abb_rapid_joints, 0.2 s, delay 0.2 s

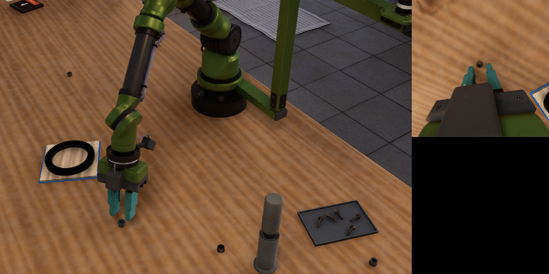R joints -21 40 11 94 -21 38 -7, 448 261 34, 21 14 -97, 58 -82 1, 28. Camera 685 932 802, -44 -64 -63, -83 56 0
MoveAbsJ [-21.3,40.3,11.5,93.5,-21.1,38.5,-7.2], vmax, fine, tool0;
g_MoveTo 27.7;

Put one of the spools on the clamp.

MoveAbsJ [-21.5,41.8,11.1,94.2,-20.8,35.7,-6.1], vmax, fine, tool0;
g_MoveTo 23.8;
